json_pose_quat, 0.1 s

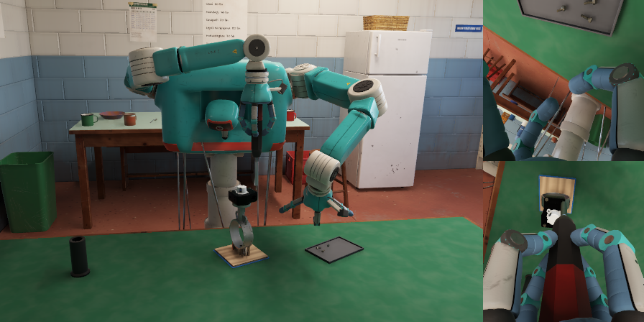R 410 70 358, 1 2 -100, 97 -25 0, 21, tips 0 -17 123, 18 0 122, 0 18 123, -16 0 123. L 398 247 113, -56 12 -82, 80 -15 -58, 19, tips 0 16 111, 96 0 109, 0 -16 111, -96 0 108. Base. Camera 1522 -62 587, -96 8 -27, 8 100 1
{"right": {"position": [0.410, 0.070, 0.358], "rotation": [0.005, -0.791, -0.612, -0.007], "gripper": 0.021, "thumb": [0.000, -0.017, 0.123], "index": [0.018, 0.000, 0.122], "middle": [0.000, 0.018, 0.123], "ring": [-0.016, 0.000, 0.123]}, "left": {"position": [0.398, 0.247, 0.113], "rotation": [0.235, -0.735, -0.607, 0.190], "gripper": 0.019, "thumb": [0.000, 0.016, 0.111], "index": [0.096, 0.000, 0.109], "middle": [0.000, -0.016, 0.111], "ring": [-0.096, 0.000, 0.108]}, "base": [0.000, 0.000, 0.000]}

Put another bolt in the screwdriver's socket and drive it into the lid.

{"right": {"position": [0.410, 0.070, 0.359], "gripper": 0.006, "thumb": [-0.001, 0.004, 0.110], "index": [-0.012, -0.004, 0.102], "middle": [-0.003, -0.012, 0.103], "ring": [0.014, -0.004, 0.102]}, "left": {"position": [0.400, 0.249, 0.105], "rotation": [0.213, -0.789, -0.551, 0.172]}}
